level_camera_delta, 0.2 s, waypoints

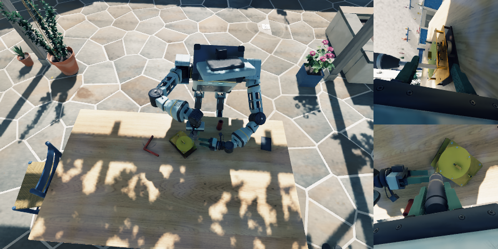R 59 1182 619, 2 100 1, -100 1 7, 34. L 109 1349 635, -94 17 28, 16 99 -5, 66. Base. Camera 2187, 0 86 50, 100 0 0

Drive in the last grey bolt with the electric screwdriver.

R502499500500500500490 L500500500 B500500500
